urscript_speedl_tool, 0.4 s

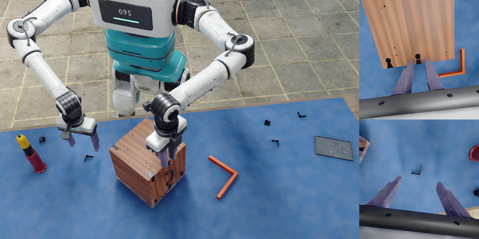R -365 1018 695, -3 100 5, -98 -4 19, 90. L -32 877 542, 1 100 0, 65 -1 76, 27. Base. Camera 1091, 0 78 63, 100 -1 0

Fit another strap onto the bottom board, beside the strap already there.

speedl(in_tool([0.008, 0.001, 0.005, 0.00, 0.00, -0.02]), a=5) # right
rq_move(155) # right
speedl(in_tool([0.000, 0.000, -0.003, 0.01, 0.01, 0.00]), a=5) # left
rq_move(196) # left
set_base([0.000, 0.000, 0.000])
